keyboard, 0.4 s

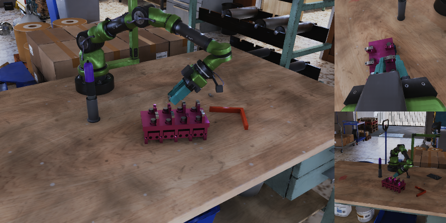R 34 505 988, -70 71 -10, -14 0 99, 30. Camera 631, 1 49 87, 100 -2 0

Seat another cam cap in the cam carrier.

> f8 x4
